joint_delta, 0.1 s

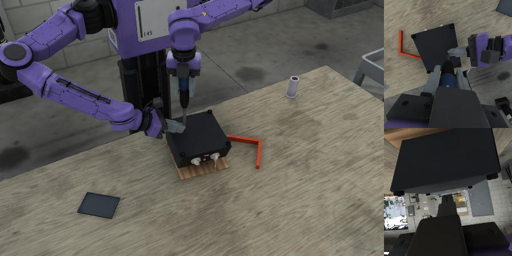R joints 83 66 70 114 -28 -31 106, 450 -97 152, 13 86 -49, -99 15 0, 0. L joints 109 4 83 82 -37 -107 76, 453 -81 300, 0 0 -100, -56 -83 0, 34. Torso joints 763. Base. Camera 1193 -460 919, -64 35 -68, 48 88 1

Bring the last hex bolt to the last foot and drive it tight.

R500501500501500501500500 L501500500499502500502466
